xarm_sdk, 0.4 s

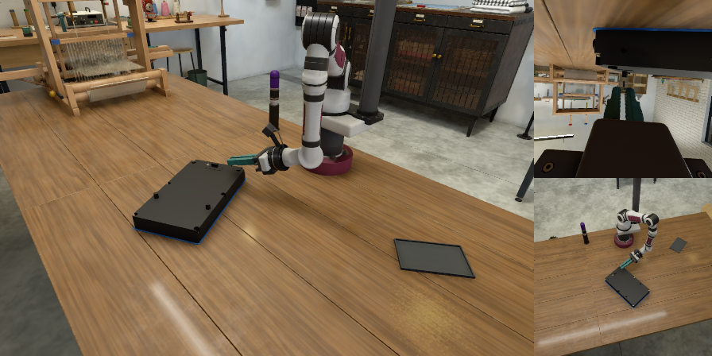R 306 -90 77, 32 -90 -31, 94 33 0, 6. Camera 803 615 538, -57 -64 -52, -75 66 1
arm.set_servo_cartesian([306.3, -89.5, 77.4, 179.3, 71.7, 108.7])
arm.set_gripper_position(65)

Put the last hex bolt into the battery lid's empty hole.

arm.set_servo_cartesian([316.9, -120.4, 71.6, 179.6, 71.6, 109.4])
arm.set_gripper_position(0)
